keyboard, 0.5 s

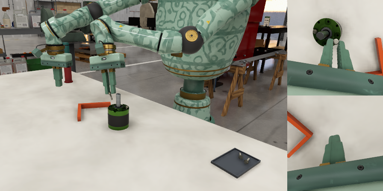R -334 265 888, 0 100 0, -96 0 26, 0. L -107 244 749, 13 95 -27, -94 20 26, 11. Base. Camera 367, 1 33 94, 100 -3 0

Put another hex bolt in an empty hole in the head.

L> a2 f8 s6 x10
